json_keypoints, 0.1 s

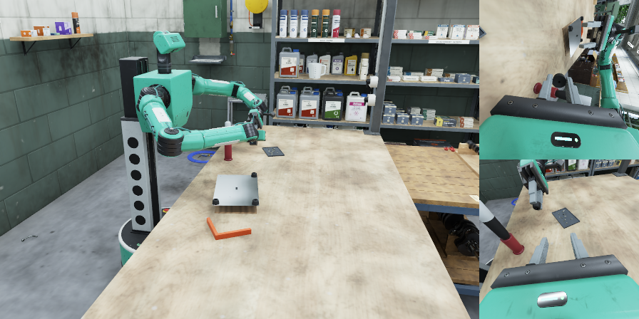R 574 -121 161, 7 91 -41, 100 -3 9, 46. L 515 56 149, -7 -90 -43, -27 -40 88, 27. Base. Camera 853 -1918 720, -19 92 -35, 98 20 0
{"right": {"points": [566.4, -230.5, 210.0, 541.2, -120.3, 157.9, 607.2, -122.3, 163.9]}, "left": {"points": [522.8, 163.6, 200.7, 508.7, 46.3, 169.6, 521.0, 64.9, 128.7]}, "base": [0.0, 0.0, 0.000]}

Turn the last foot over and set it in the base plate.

{"right": {"points": [564.8, -210.5, 201.7, 537.9, -94.1, 166.8, 603.7, -95.2, 175.2]}, "left": {"points": [537.2, 152.9, 195.4, 529.2, 35.2, 171.2, 534.0, 40.5, 152.3]}, "base": [0.0, 0.1, 0.000]}
